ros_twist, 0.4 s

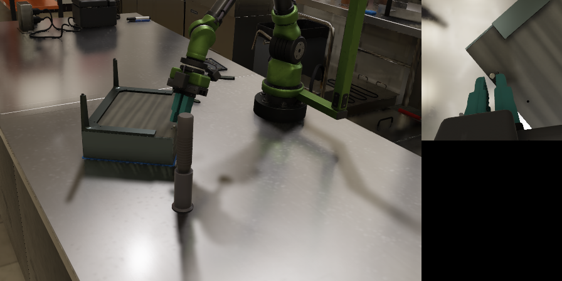R 434 112 103, 36 15 -92, 40 -92 0, 12. Camera 977 1098 604, -49 -75 -44, -85 52 5

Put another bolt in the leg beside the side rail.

twist: {linear: {x: -0.077, y: -0.084, z: 0.043}, angular: {x: -0.07, y: 0.13, z: 0.02}}
gripper: {position: 0.012}
